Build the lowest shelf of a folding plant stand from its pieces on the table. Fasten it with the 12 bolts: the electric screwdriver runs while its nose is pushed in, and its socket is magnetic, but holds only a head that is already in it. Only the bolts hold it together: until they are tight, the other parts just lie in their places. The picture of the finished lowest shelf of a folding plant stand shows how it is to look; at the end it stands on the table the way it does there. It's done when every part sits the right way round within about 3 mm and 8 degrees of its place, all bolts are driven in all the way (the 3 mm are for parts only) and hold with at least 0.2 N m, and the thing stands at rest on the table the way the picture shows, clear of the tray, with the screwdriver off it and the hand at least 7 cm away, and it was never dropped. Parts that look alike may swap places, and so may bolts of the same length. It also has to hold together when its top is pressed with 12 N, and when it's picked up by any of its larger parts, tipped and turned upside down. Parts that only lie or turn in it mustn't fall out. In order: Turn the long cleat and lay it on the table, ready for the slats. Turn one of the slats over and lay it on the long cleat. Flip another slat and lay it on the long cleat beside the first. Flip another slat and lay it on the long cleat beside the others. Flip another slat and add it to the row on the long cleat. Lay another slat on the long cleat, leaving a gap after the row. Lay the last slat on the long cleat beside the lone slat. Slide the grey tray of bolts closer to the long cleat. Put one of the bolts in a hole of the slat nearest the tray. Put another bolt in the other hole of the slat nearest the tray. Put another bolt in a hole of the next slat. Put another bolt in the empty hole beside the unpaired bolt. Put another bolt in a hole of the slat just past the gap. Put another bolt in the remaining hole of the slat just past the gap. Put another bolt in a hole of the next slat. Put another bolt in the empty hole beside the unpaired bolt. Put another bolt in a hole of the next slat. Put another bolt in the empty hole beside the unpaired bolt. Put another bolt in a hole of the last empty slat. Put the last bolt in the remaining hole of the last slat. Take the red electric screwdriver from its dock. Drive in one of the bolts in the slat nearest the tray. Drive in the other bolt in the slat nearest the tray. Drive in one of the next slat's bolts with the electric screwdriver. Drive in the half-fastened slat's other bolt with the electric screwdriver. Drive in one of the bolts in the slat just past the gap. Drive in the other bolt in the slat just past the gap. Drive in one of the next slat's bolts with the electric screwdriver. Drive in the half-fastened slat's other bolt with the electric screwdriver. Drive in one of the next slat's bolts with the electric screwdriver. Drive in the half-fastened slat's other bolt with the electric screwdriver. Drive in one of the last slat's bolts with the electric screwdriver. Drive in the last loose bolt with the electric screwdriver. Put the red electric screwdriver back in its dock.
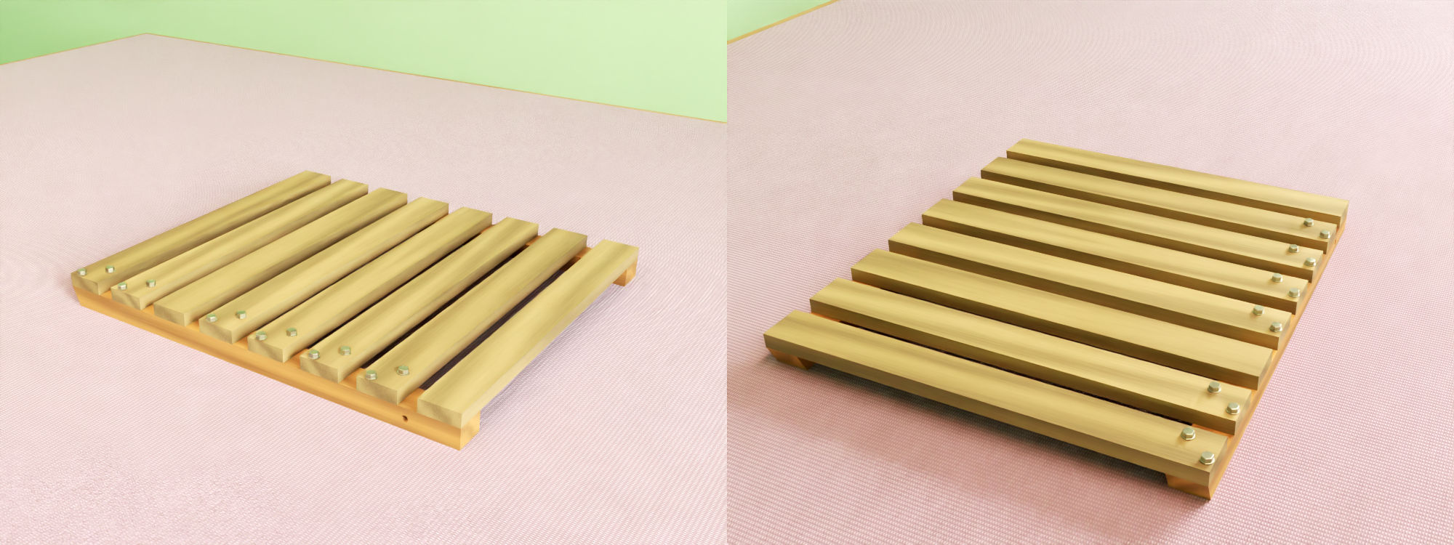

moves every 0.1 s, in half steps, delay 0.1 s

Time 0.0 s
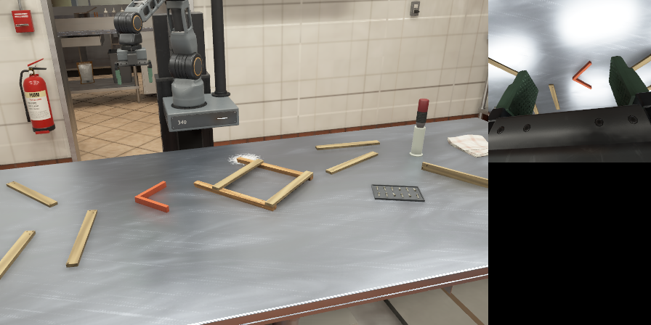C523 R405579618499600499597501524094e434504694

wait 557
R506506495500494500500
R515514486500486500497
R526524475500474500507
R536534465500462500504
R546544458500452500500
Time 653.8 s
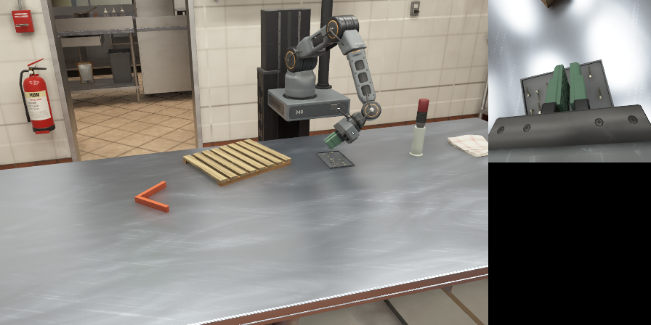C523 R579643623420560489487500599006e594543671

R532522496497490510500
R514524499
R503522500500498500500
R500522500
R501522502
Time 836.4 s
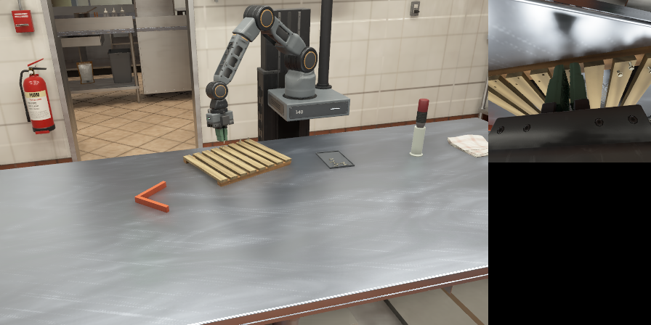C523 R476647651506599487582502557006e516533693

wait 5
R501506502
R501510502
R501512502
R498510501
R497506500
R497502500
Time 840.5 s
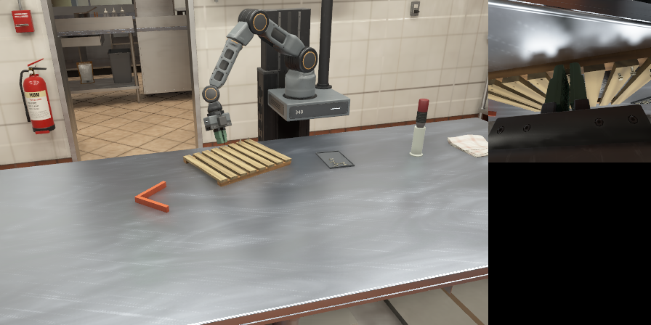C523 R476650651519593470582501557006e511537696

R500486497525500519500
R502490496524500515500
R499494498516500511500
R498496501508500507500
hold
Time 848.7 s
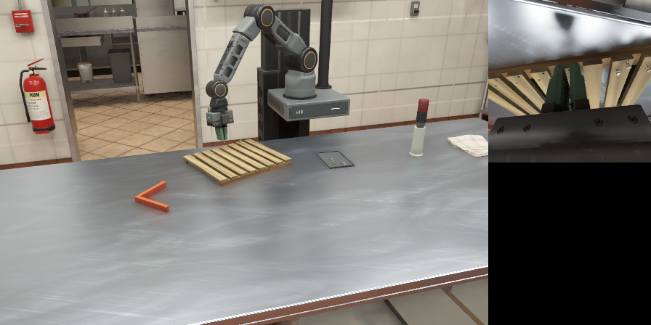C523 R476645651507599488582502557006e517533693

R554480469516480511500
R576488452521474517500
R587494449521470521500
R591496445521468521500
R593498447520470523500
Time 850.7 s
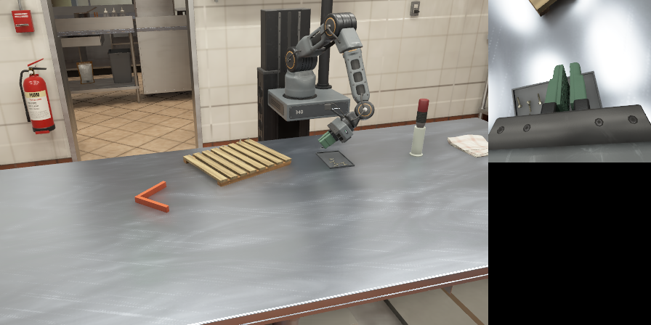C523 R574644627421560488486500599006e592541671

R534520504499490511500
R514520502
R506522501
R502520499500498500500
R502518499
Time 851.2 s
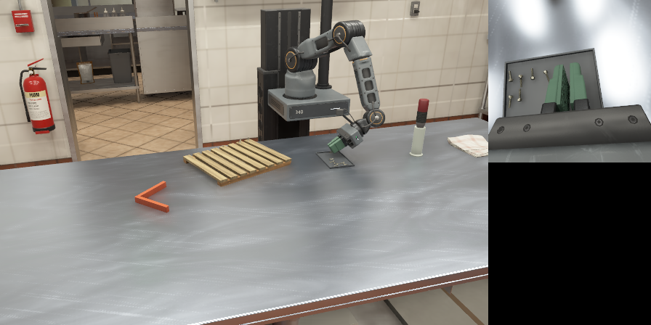C523 R581650628418554482479500598006e601548672

R500512500500500500500
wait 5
R500500500500500500514
R500500500500500500507
hold
hold
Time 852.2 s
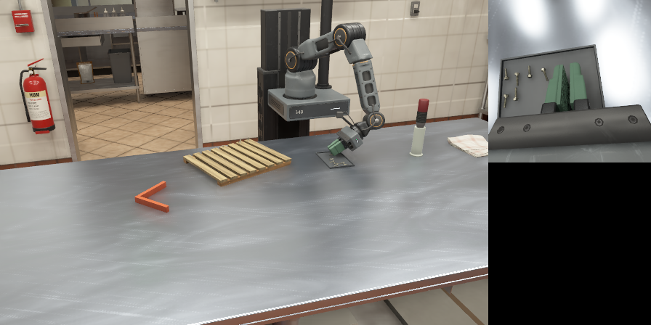C523 R581652628418554482478500598006e601550671

hold
hold
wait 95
R504494502
R510486503
R521484504
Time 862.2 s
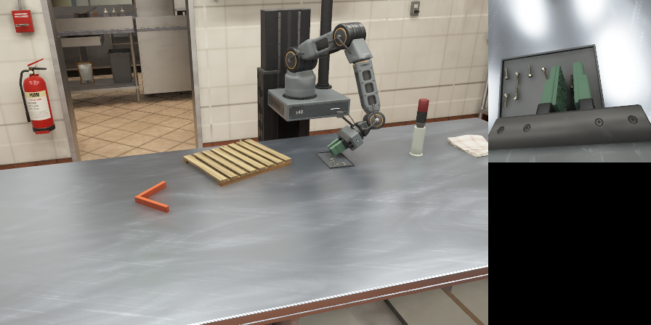C523 R581651628418554482478500598013e602550671

R532488506
R538492506
R540496507
R535496506
R528498507
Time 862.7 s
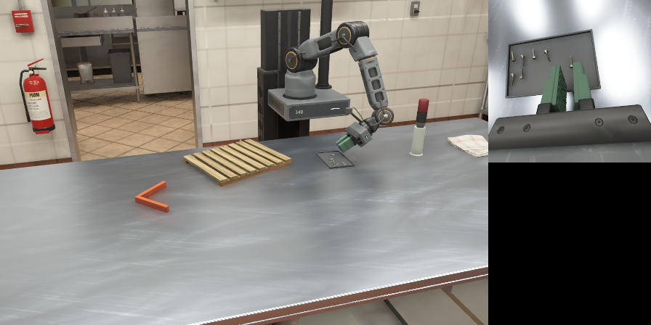C523 R590648630418554482478500598013e605549674

R515498503
hold
R501500502
hold
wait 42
R492500499
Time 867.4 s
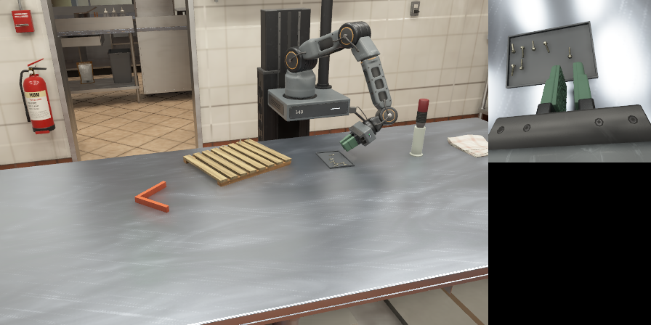C523 R593648630418554482478500598013e607550675

R476502495500502500500
R464504492500504500500
R453506491500506500500
R453506491
R463510491500504500500
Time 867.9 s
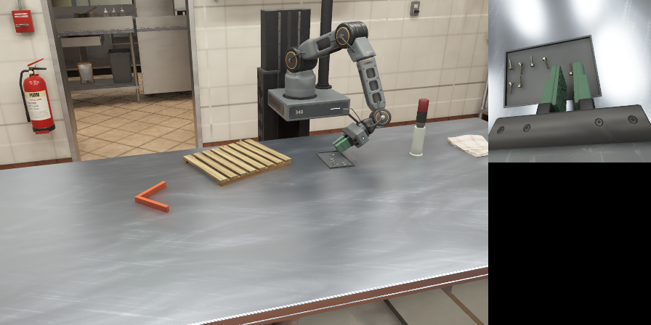C523 R585649629417554485481500598013e604549673

R478512494
R492516496
R497514500
R500508500
R500504500500500500487
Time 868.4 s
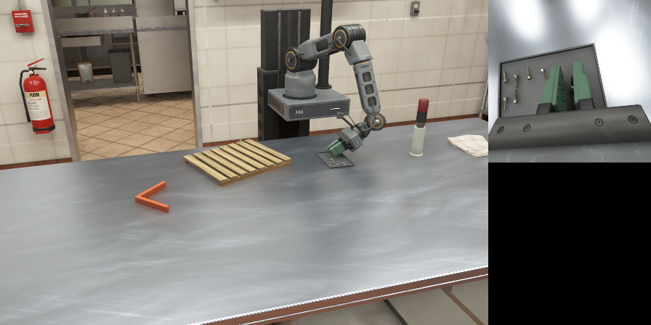C523 R581652628417554486483500598013e601551670

hold
hold
hold
hold
hold
hold
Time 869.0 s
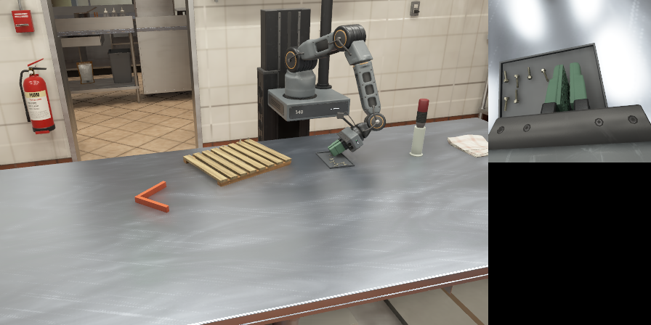C523 R581652627417553485483500598006e602552670

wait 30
R500500503
R502488503
R503468500
R498448497500502497500
R482440496501508492500
R445456494501518482500
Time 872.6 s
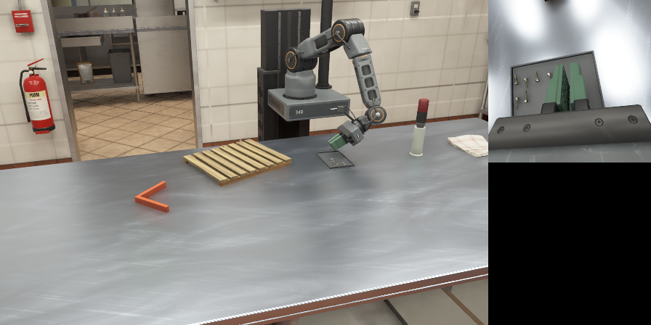C523 R581644627418555486484500599006e600546672

R413478491502526473500
R397490488501530469500
R399494489500532470500
R401496493497530470500
R399496497495530471500
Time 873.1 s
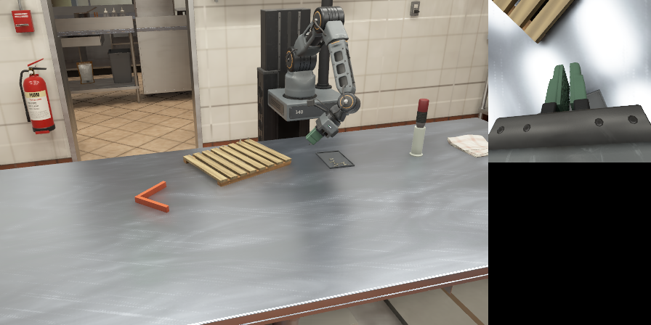C523 R557639625433574506509500600006e581535671

R396498502494530469500
R396500506492530470500
R399502512491528472500
R402500517489528473500
R404502526488528474500
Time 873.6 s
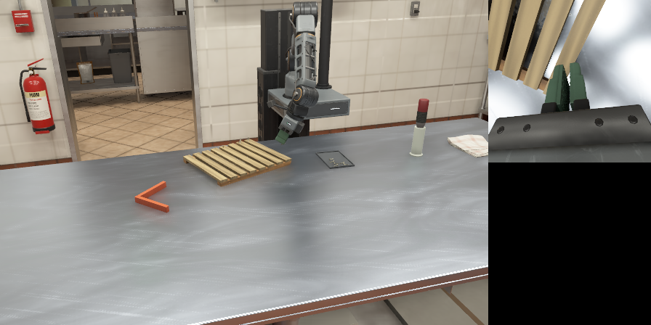C523 R529639626460590515536501593006e559530673

R405502530485530474500
R406502532485530474500
R408502535485528477500
R411506538483528478500
R412506543481528479500
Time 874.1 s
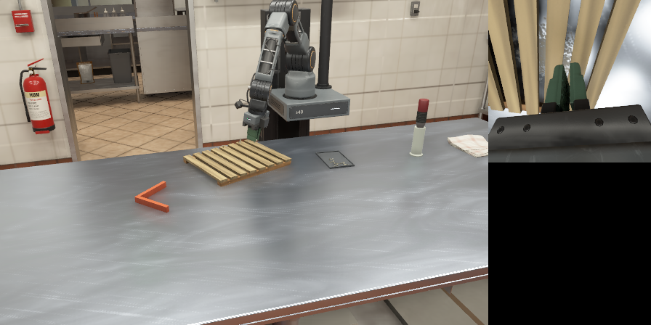C523 R506640633483598510558501581006e539528680

R411504545481528479500
R415502547480528480500
R421504551479526483500
R428510548482522486500
R454522528488514491500
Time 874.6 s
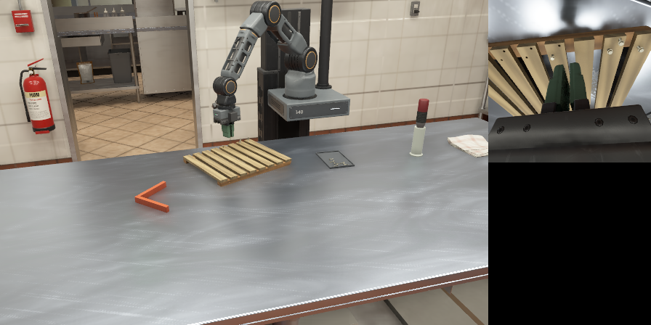C523 R481641647504600492579502561006e523529690

R480532510495508496500
R496526501
R498516501
R500508500
R501506502
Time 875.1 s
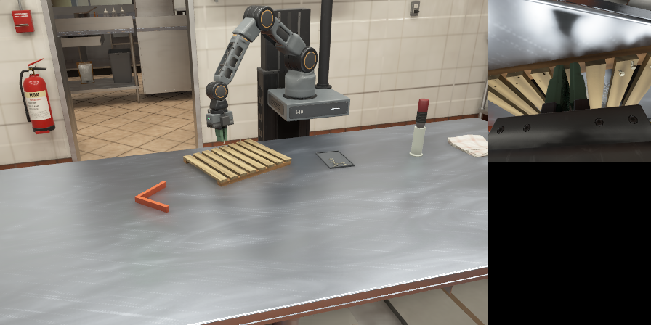C523 R476647650506599488582502557006e516534692

hold
R500502500499500498500
R500500500
hold
hold
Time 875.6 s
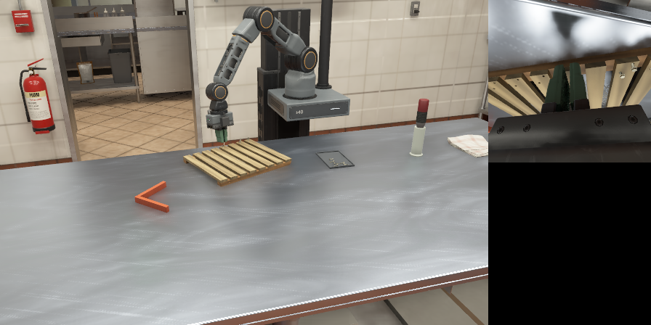C523 R476648650506599488582502557006e516534692

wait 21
R498502501
R498506501
R498506501
R500504500
R499504498
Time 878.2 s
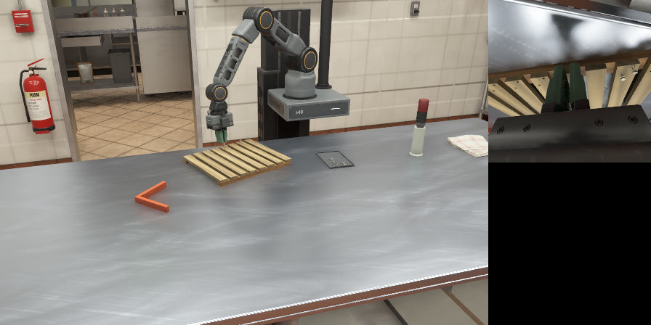C523 R476648650507599488582502557006e516535692

hold
R502502499
hold
R502500499
hold
hold
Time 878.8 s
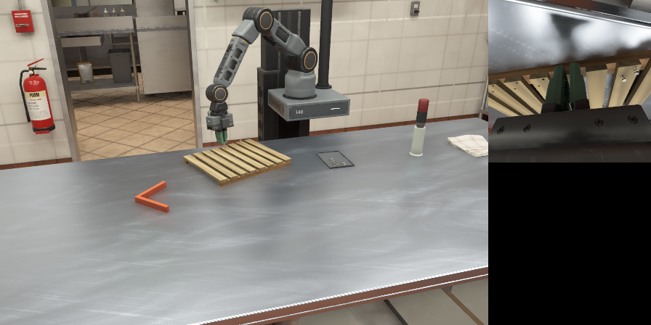C523 R476649650506599488582502557006e515535691

hold
hold
hold
R502500499
R502500499498500497500
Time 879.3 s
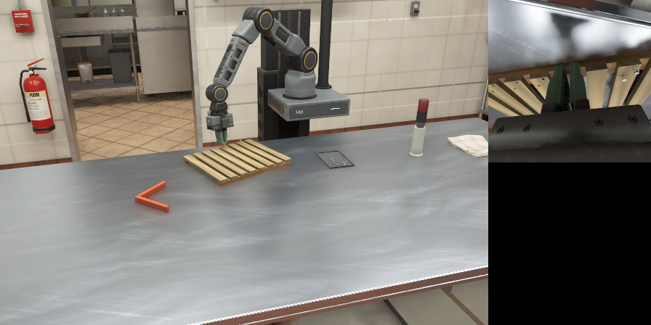C523 R476649650506599488582502557006e515535691

R500502500490500493500
R500504500484500489500
R498506501483500488500
R498504501483500488500
R498504501484500489500
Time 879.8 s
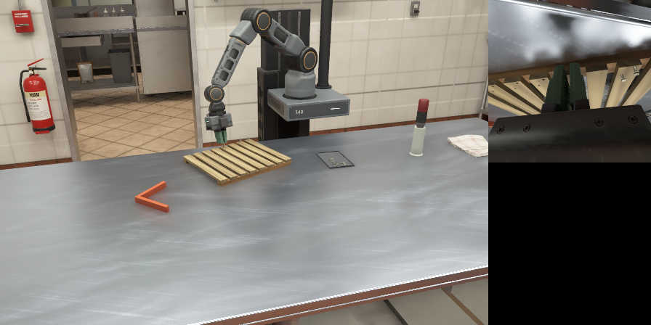C523 R476650650513597479582501557006e513536693

R498502501486500491500
hold
hold
hold
hold
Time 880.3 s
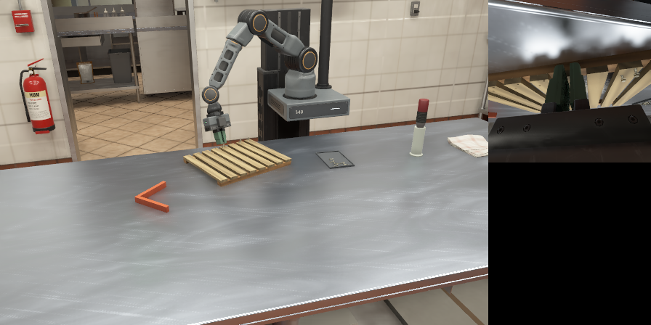C523 R476650650519593470582502557006e510538695

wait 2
R500502500499500498500
R500504500498500497500
R500504500496500498500
R500504500
R500504500499500498500
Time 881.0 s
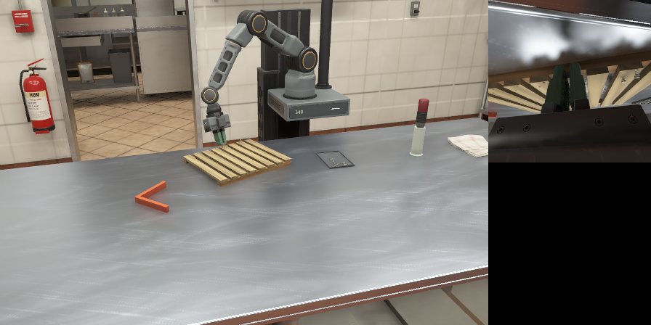C523 R476651650520593469582501557006e510538695

R500502500499500498514
R500500500500500500507
hold
hold
hold
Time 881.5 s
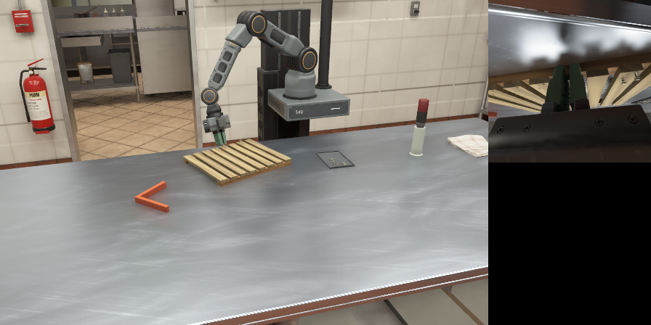C523 R476652650521593468582501557006e509539696

hold
hold
hold
hold
hold
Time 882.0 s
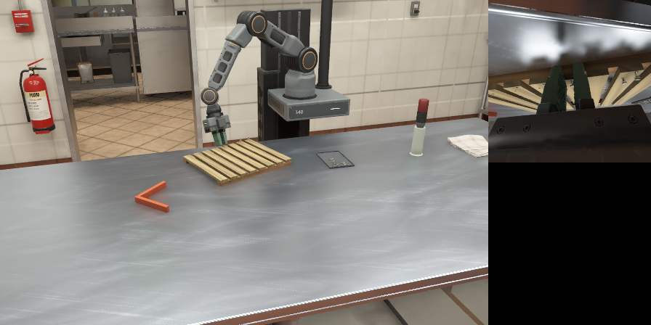C523 R476652650521593468582501557013e509539695

hold
hold
hold
hold
hold
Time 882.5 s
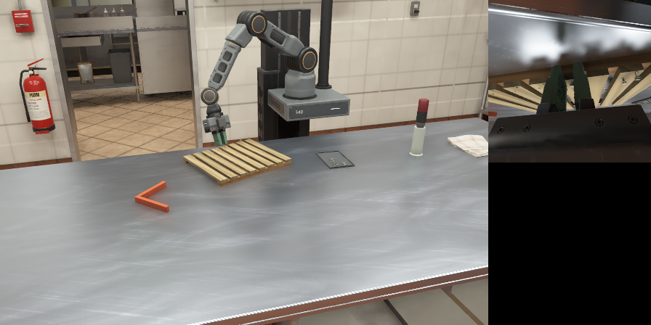C523 R476652650521593468582501557013e509539695

hold
hold
hold
hold
hold
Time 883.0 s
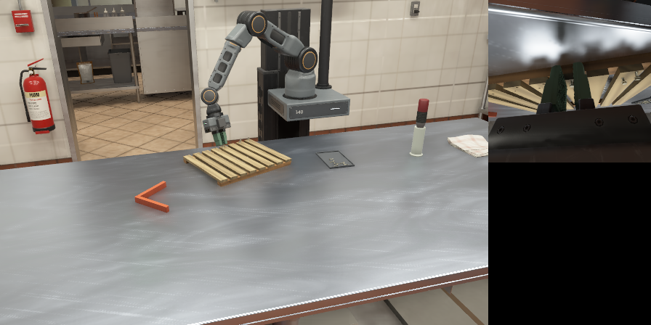C523 R476652650521593468582501557013e509539695

hold
hold
hold
hold
hold
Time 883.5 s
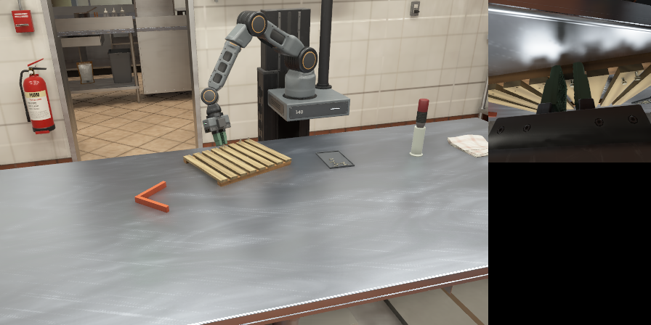C523 R476652650521593468582501557013e509539695

hold
hold
hold
hold
hold
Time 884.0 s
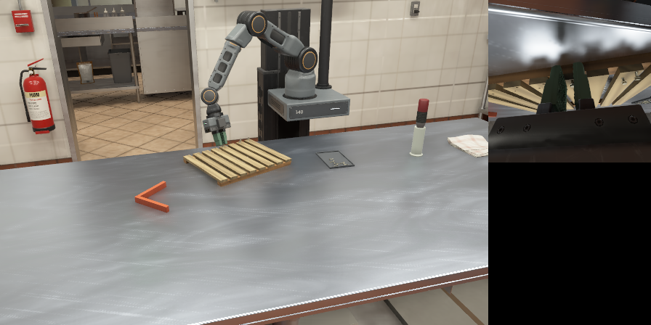C523 R476652650521593468582501557013e509539695

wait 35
R498490501
R496474505
R503460500504506502500
R513454490510516507500
R531462471520528513500
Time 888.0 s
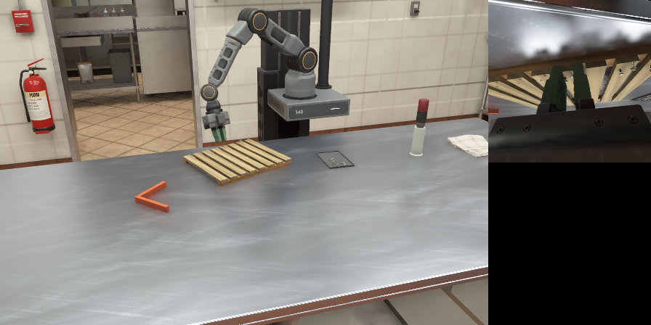C523 R476647651520593469583501555013e511535697

R548480453528536514500
R561492441533542513500
R565498440534544512500
R569496445534546509500
R570498454536546505500
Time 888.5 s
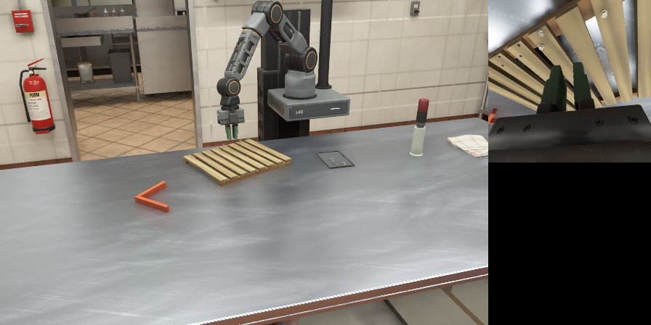C523 R489641639502599489596501526013e526529688

R574496458537544502500
R580494459536544500500
R586496461536544498500
R589500465536546495500
R588500467535544490500
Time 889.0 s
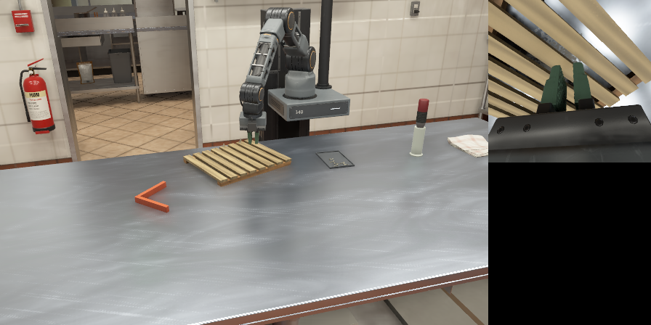C523 R510640627503598521599501486013e536536674

R591498471535544486500
R593500474532544483500
R595504475531544481500
R595508475530544480500
R596510477527544477500
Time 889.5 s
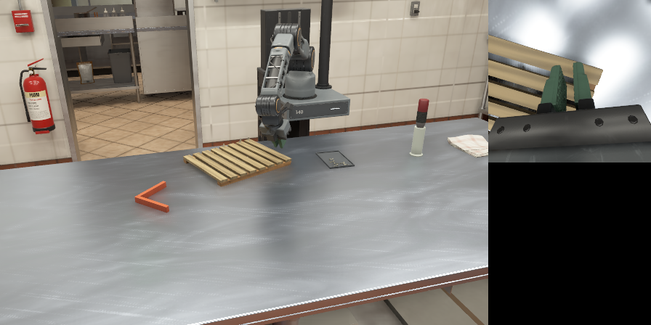C523 R535640620528585545585500447013e542550664

R597510479525546473500
R598510480524546472500
R595514483521544471500
R589518485518540471500
R561522488511530479500
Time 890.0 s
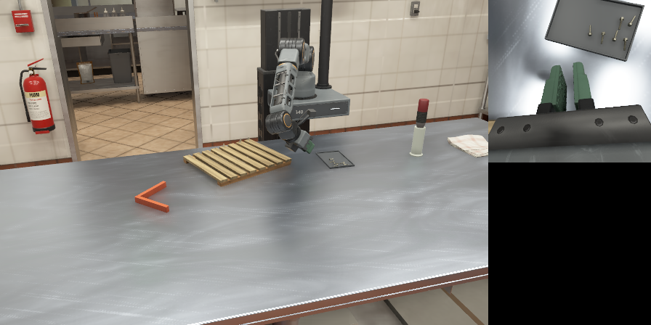C523 R562643614564563545557501418013e546562658

R528528494504516489500
R508524497
hold
R500504500
hold
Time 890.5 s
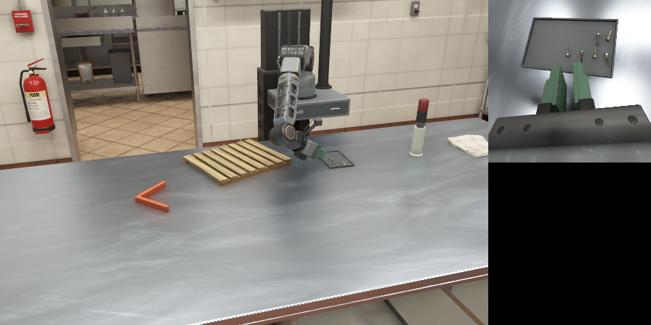C523 R570648612575554539545500411013e547568657

hold
hold
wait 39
R504500502
R513500507
R525500513
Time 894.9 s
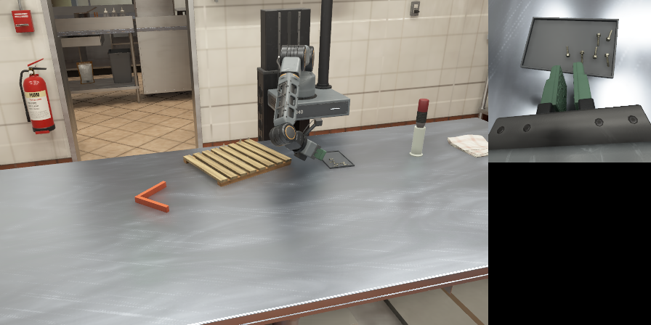C523 R571648613575554538545500411013e547567657

R536502520
R540504522
R539504521
R531506517
R519510511
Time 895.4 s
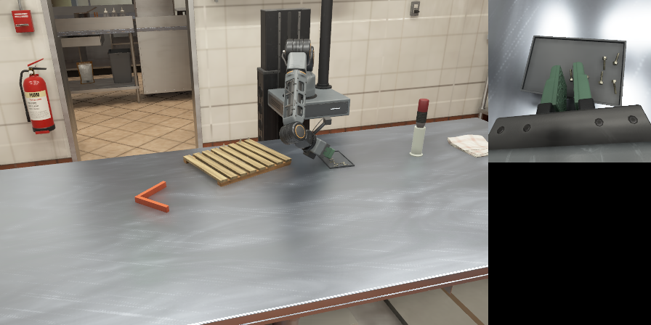C523 R580649618575554538545500411013e551562657

R508514504
R503514500
R500512500
hold
hold
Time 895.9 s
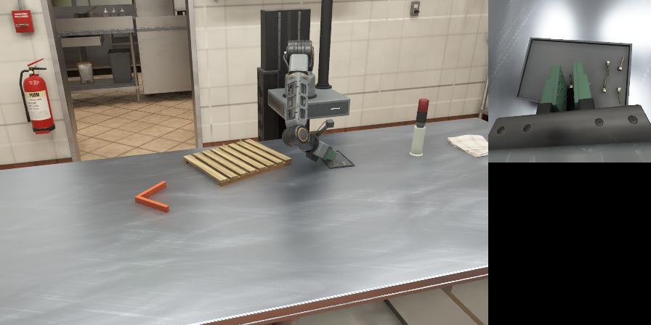C523 R582652619575554538545500411013e553563657

R500502500500500500487
hold
hold
hold
hold
hold
